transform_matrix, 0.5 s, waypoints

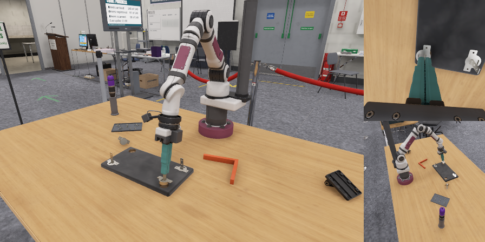R 471 93 827, 20 2 -98, -97 -11 -20, 0. Camera 907 504 1232, -73 -57 -38, -62 79 0
matrix: 0.110 -0.975 0.196 0.471 -0.994 -0.107 0.025 0.093 -0.003 -0.197 -0.980 0.827; gripper: 0.000

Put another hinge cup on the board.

matrix: 0.108 -0.974 0.201 0.470 -0.994 -0.106 0.021 0.092 0.000 -0.202 -0.979 0.822
